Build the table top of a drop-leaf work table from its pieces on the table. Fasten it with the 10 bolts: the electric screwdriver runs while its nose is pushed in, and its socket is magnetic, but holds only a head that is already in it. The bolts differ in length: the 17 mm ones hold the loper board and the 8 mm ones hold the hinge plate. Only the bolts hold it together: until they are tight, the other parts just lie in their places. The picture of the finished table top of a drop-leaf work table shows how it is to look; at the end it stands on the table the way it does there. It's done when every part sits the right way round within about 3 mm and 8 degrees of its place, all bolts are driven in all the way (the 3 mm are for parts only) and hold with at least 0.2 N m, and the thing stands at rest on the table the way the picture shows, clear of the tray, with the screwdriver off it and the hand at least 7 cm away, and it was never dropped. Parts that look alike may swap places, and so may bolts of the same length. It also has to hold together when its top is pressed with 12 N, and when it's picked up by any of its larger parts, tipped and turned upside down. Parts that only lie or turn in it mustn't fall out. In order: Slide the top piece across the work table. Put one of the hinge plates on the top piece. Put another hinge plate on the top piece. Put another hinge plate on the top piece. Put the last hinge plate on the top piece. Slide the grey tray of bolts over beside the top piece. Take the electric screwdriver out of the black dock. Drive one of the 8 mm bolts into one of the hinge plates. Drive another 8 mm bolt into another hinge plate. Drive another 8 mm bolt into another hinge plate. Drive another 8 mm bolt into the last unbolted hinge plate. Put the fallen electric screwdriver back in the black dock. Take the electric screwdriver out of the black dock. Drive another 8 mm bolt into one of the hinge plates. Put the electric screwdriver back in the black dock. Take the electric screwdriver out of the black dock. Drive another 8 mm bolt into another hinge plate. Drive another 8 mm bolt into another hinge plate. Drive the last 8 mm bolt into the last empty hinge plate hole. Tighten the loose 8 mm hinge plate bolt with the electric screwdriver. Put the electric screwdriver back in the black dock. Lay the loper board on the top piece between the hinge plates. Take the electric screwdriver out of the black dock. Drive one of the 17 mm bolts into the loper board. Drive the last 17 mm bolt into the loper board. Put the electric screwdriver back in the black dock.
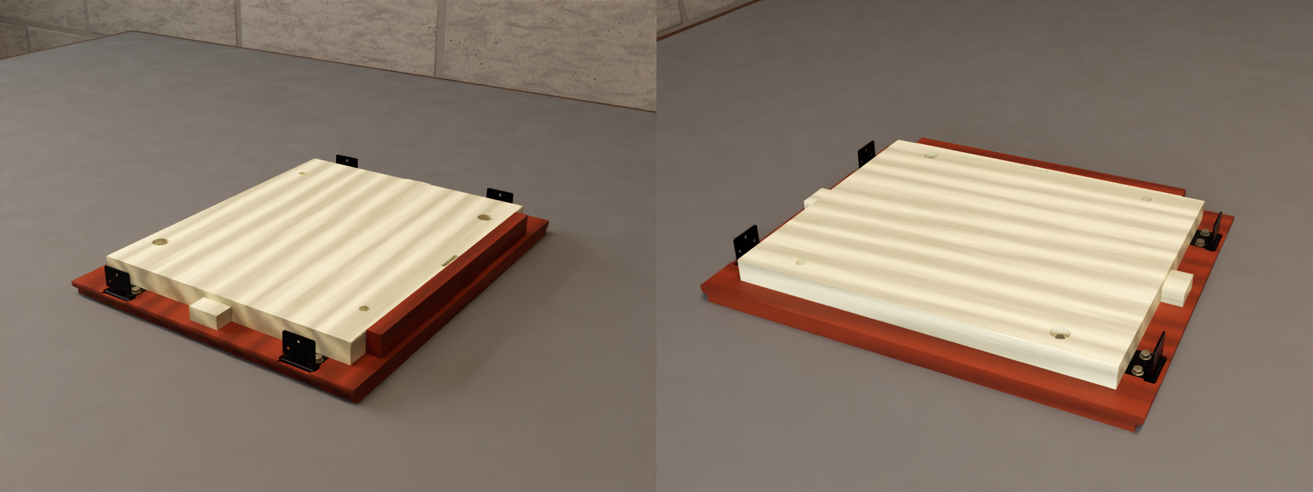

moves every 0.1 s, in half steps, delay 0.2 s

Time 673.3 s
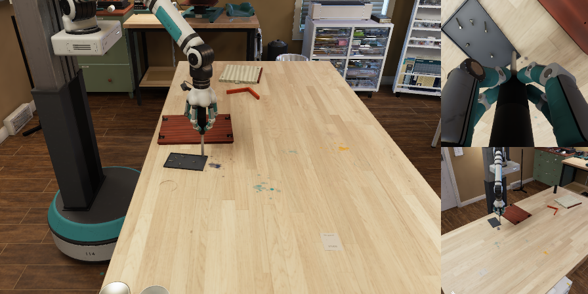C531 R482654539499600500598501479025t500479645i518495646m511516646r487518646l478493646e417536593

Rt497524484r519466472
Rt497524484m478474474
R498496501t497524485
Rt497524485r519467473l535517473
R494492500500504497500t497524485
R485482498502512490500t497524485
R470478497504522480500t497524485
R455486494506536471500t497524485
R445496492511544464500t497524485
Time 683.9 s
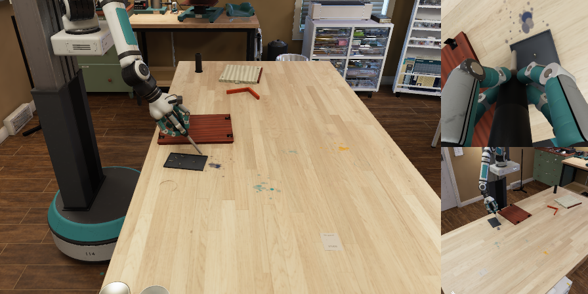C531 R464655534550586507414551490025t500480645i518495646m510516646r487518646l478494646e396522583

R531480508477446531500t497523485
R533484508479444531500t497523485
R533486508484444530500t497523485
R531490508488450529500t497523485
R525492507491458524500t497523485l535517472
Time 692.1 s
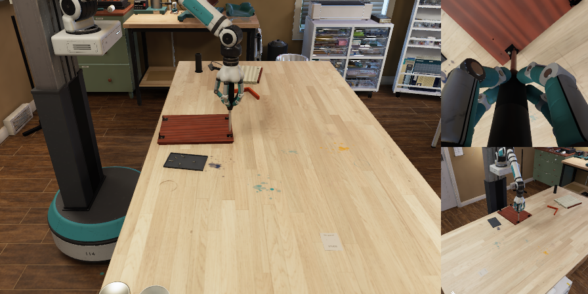C531 R509649578499600499600500492025t500480645i517495646m510516646r487518646l478493646e428534613

R498504501t497523486
R498504501t497523485
R498504501t497523486
R497502500t497523486
R497500500t497523486
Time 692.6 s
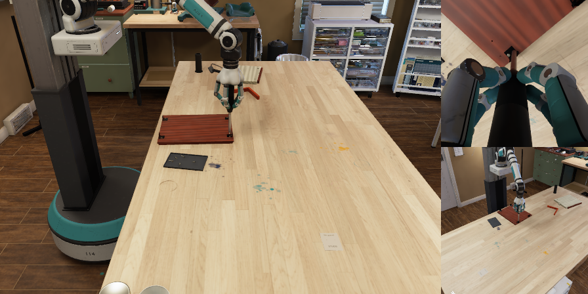C531 R509651578499600499600501492025t500480645i517495646m510516646r487518646l478494646e429535613

R497500500t497523486
R498502501t497523486
Rt497523486l535516472
R497496500t497523486
Rt497523486
Rt497523485l536517471
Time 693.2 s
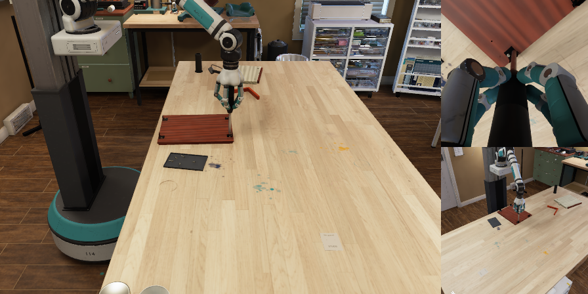C531 R509652578499600499600501492025t500480645i517494646m510516646r487518646l478493646e429536613

Rt497523485r518466471
Rt497523485l536516471
Rt497523485
R498496501t497523485
Rt497523485
Rt497523486l535516472
Rt497523486
R499496498t497523485
R500498497t497523485l536517471
Rt497523485
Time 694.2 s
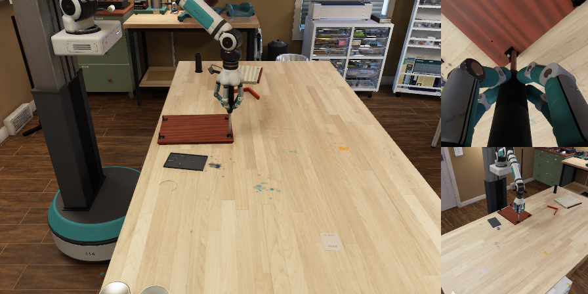C531 R509652578499600499600501492025t500479645i517495646m510516646r487518646l478493646e429536613

R500496500t497523485
R500494503t497523485
R497496505499500498500t497523486r519466471
R495496504t497523486
R494496502t497523485
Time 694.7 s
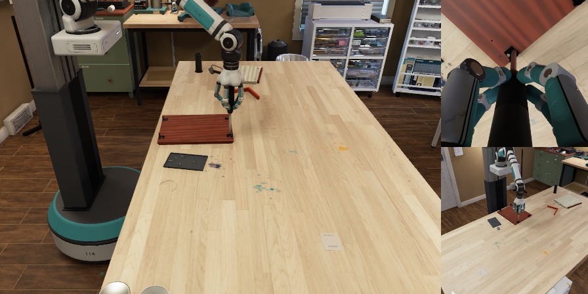C531 R509652578499600499600501492025t500479645i517494646m510516646r487518646l478493646e429536613

R494496500t497523485
R496496495t497523485
R499496496t497523485l536516471
R500498500t497523485
R500500503t497523485m480476477
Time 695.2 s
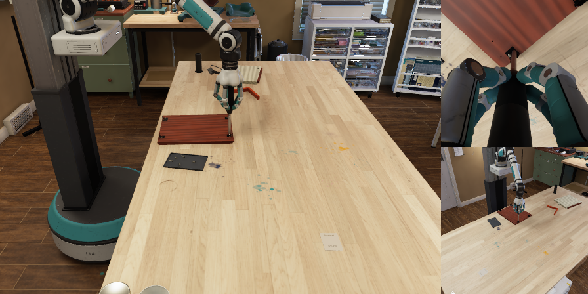C531 R509652578500600498600500492025t500480645i517495646m510516646r487518646l478494646e429535613

R500500503t497523485
R498502501t497523485
R497502500t497523486
R497504500t497523486m480476478
Rt497523486
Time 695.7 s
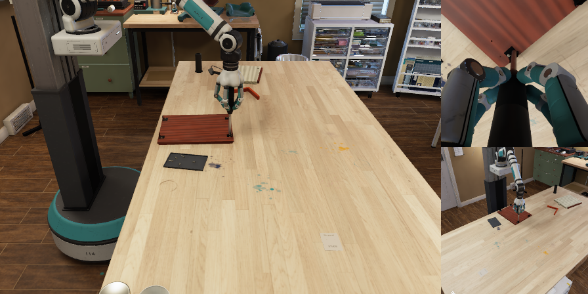C531 R509653578500600498600500492025t500479645i517494646m510516645r487518646l478493646e429536613

Rt497523486
Rt497523486
Rt497523486
Rt497523486
Rt497523486
Rt497523486
Rt497523486
R498506501t498515491i480505488m486483487r514476483l525512483
R498508501t500504498i495501498m496496498r503494497l507503497
R497508500t500499500i501500500m500501500r500500501l500500501
R497508500497500500500r499500500l499500500
